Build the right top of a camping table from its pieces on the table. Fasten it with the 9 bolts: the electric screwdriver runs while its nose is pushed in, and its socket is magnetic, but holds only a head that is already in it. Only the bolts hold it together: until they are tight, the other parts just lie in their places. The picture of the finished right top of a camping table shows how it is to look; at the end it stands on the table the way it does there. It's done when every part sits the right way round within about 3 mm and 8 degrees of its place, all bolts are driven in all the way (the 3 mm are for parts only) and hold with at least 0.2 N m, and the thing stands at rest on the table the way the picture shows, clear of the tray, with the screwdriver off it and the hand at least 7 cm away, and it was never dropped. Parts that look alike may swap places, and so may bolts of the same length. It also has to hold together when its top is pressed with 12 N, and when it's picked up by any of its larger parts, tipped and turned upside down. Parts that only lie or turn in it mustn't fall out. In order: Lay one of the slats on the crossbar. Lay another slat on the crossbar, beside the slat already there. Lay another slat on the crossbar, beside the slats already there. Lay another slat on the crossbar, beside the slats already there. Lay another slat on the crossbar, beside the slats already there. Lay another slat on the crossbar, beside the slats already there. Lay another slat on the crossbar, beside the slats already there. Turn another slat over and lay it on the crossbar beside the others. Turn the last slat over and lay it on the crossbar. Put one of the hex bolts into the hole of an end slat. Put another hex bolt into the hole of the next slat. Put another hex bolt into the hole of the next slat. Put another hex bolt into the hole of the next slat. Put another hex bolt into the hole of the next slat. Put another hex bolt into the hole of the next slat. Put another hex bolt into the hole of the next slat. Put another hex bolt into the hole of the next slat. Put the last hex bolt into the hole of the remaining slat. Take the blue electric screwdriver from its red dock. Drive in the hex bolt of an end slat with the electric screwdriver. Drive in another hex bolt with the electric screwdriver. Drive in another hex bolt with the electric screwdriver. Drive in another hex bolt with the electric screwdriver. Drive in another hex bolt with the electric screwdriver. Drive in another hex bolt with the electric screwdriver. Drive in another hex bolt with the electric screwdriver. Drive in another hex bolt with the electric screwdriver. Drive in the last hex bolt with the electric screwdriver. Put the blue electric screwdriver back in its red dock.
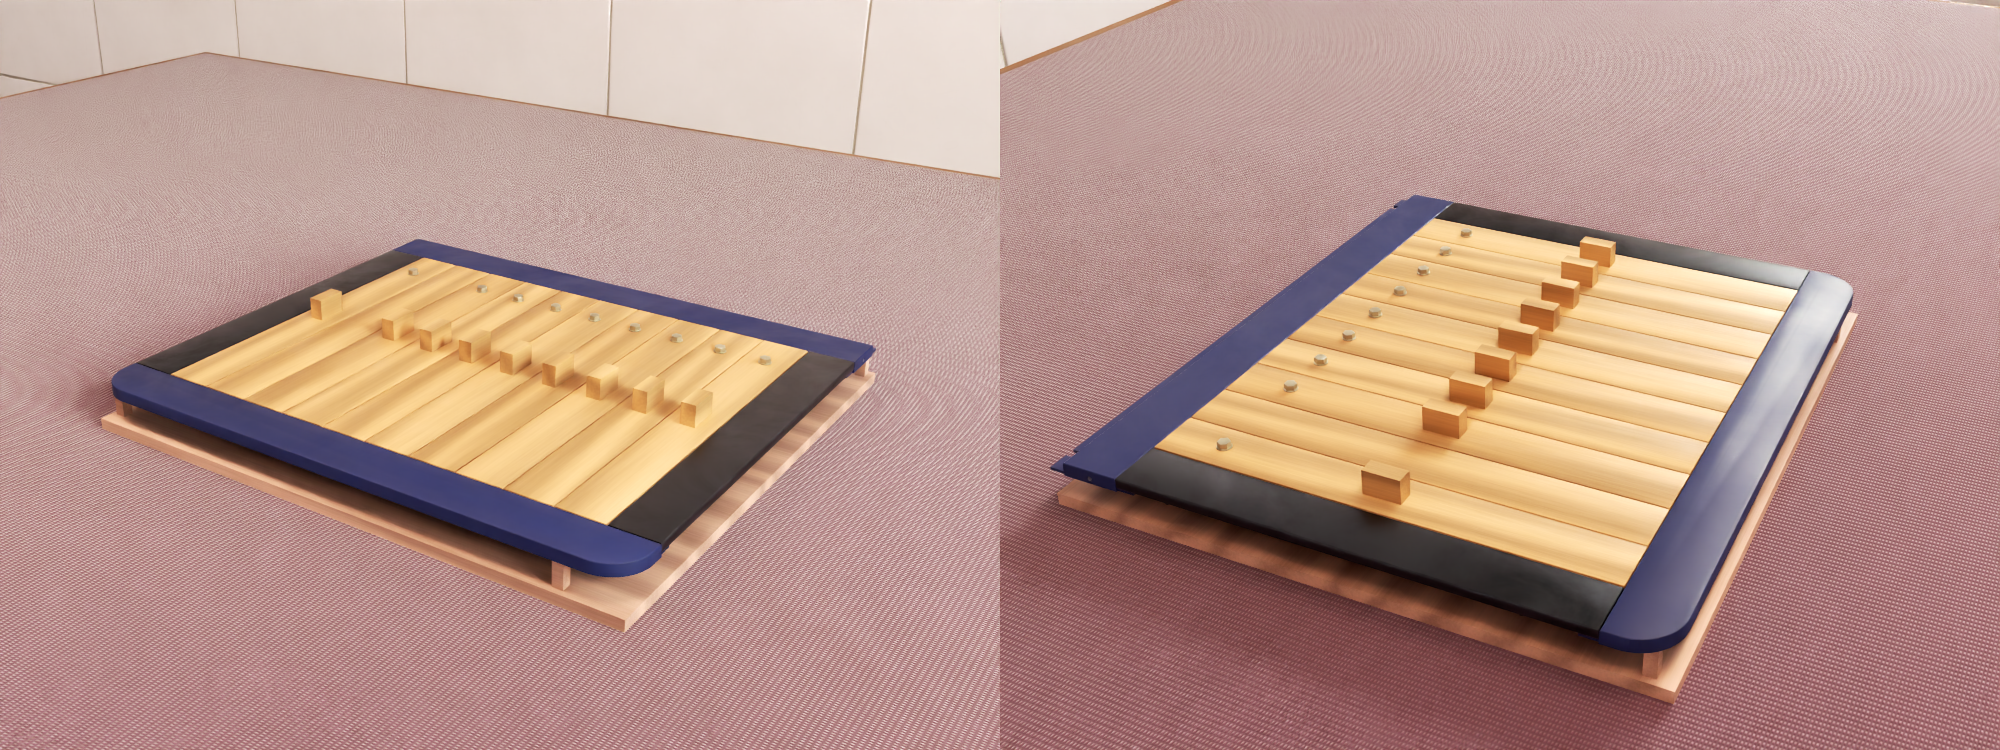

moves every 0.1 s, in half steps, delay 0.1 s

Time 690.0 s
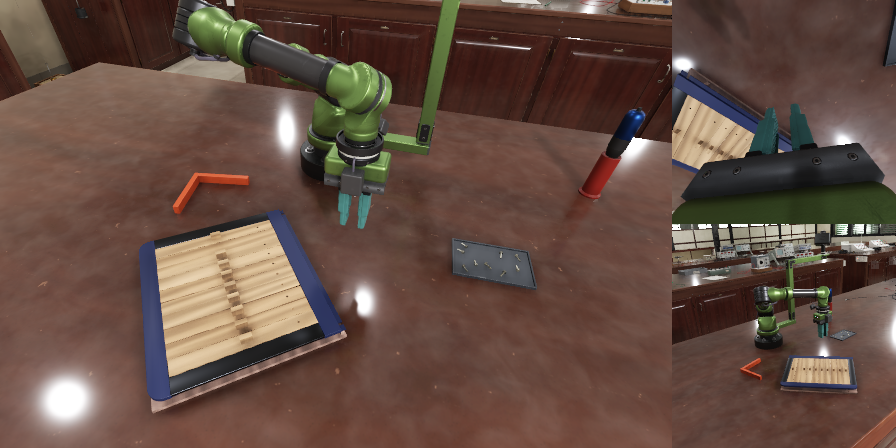C542 R511603372499600500599501486021e446537413

R549500529500432500500
R552502526500432500497
R556500521500432500500e531498467
R558500515502432501507
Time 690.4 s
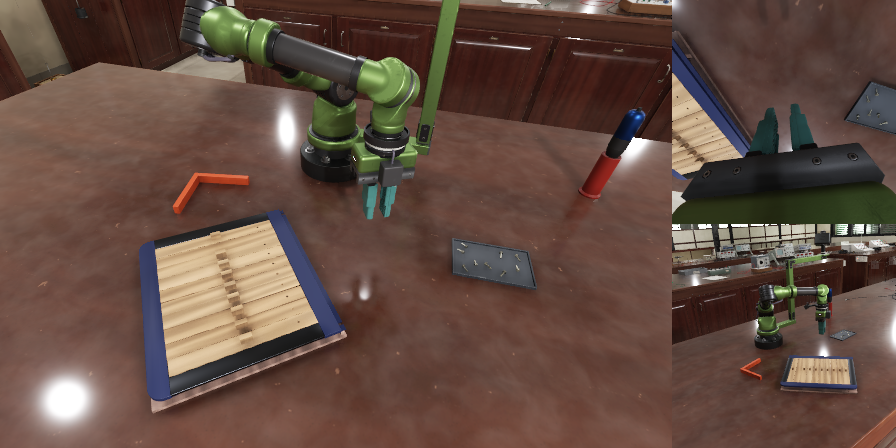C542 R521603377499600499595501530021e450536409

R560500509503432499500
R561500503501432498500e544500463
R560498499500432500500
R559498496500432500500
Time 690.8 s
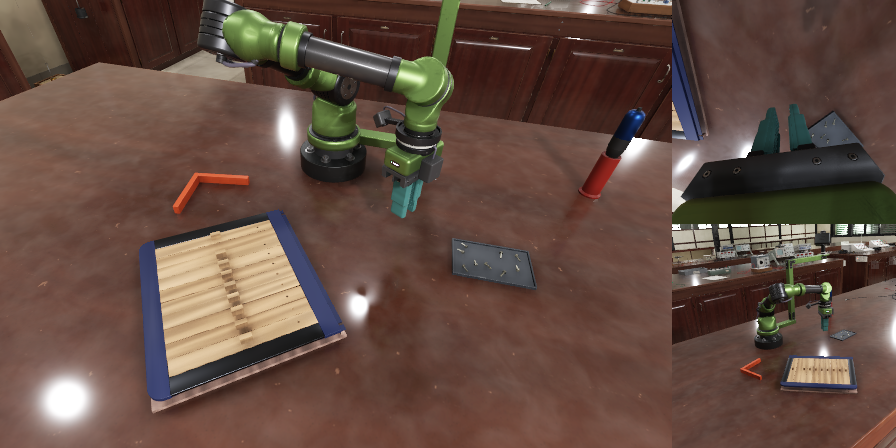C542 R533603378499600500569500572018e458536401

R557498495500430500500e548502469
R558500494499430497500
R561502490501432498503
R560502488500432500497e556502474
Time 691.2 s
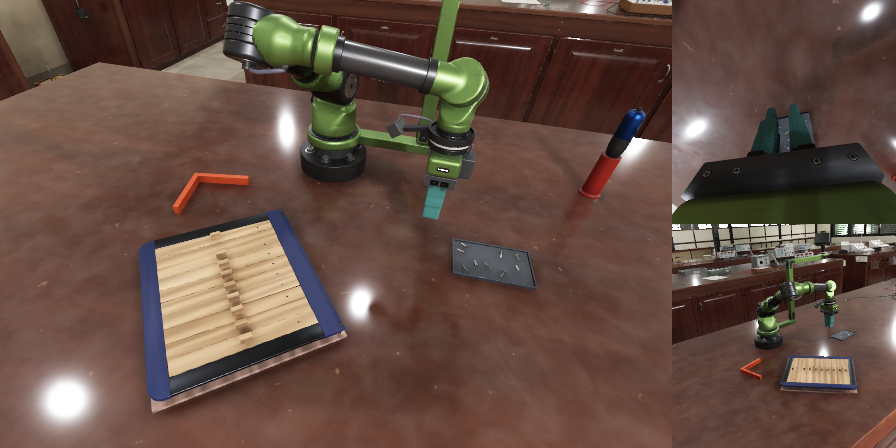C542 R546603377500600500525500597021e469536394

R561500486500432500500
R561500486498432499493
R561498486498432499500e556506482
R559498485500430500500
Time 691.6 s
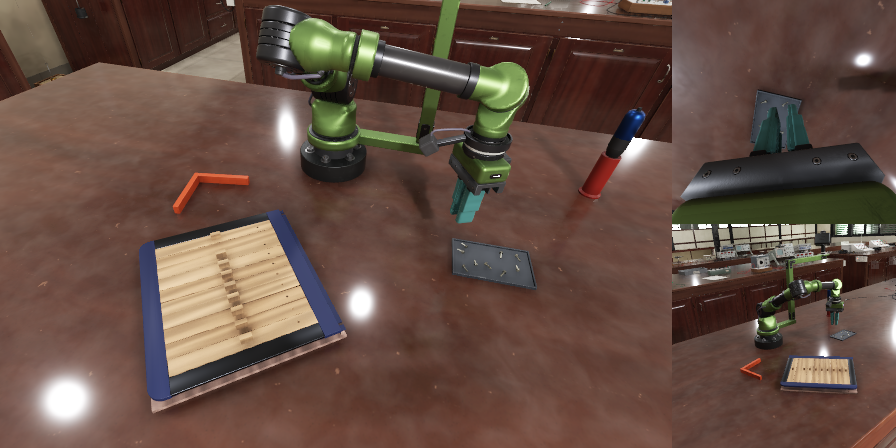C542 R559603374499600500475500597014e482536389

R557502485500430500500
R557504485499432497500e554510488
R557506485499432497500
R559510485500432500503
